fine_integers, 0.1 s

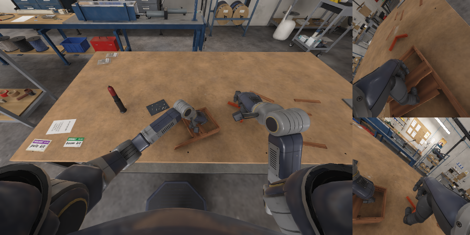R 448 -271 253, 34 0 -94, 94 0 34, 33, tips 15 14 109, 15 80 109, 6 44 74, -10 40 66, -21 39 60. L 476 -129 48, 5 6 -100, -36 93 4, 25, tips 18 -19 107, 16 -74 108, 6 -45 63, -10 -43 56, -22 -42 51. Base. Head 0 55. Camera 105 -2 669, 57 0 -82, 0 -100 0
44829,-27120,25303,20314,20362,3521,3272,1542,1419,10900,1537,8006,10932,604,4375,7406,-1003,4031,6591,-2108,3908,5959,47559,-12919,4817,-5621,30323,800,2500,1770,-1942,10665,1642,-7400,10785,620,-4484,6286,-999,-4305,5567,-2186,-4196,5078,0,0,0,-14,9582

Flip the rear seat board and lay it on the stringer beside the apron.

44831,-27125,25298,20315,20356,3515,3284,1529,1344,10833,1514,7999,10933,606,4328,7363,-1004,4027,6525,-2087,3900,5961,47558,-12919,4824,-5621,30321,797,2867,1511,-1584,10713,1644,-7645,10779,621,-4493,6288,-1015,-4332,5555,-2115,-4114,5150,-7,15,2,-17,9584
